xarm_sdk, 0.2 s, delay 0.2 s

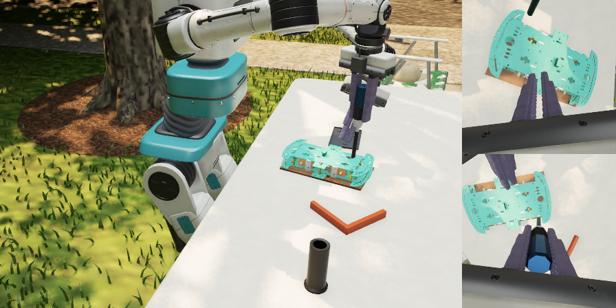R 476 -87 210, 0 1 -100, 84 -54 0, 28. L 447 27 90, -27 -45 -85, -89 -21 40, 9. Base. Camera 451 -1186 658, -25 85 -47, 96 27 -1
right.set_servo_cartesian([475.9, -86.6, 209.8, -179.8, -0.4, 57.0])
right.set_gripper_position(184)
left.set_servo_cartesian([447.2, 26.8, 90.5, 154.8, -20.1, -67.5])
left.set_gripper_position(60)
base.move(0.0, 0.0, 0.0)

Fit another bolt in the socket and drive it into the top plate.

right.set_servo_cartesian([475.7, -86.2, 209.9, -179.9, -0.4, 57.0])
right.set_gripper_position(118)
left.set_servo_cartesian([451.8, 89.4, 88.8, 158.5, -0.9, -33.6])
left.set_gripper_position(63)
base.move(0.0, -0.1, 0.0)
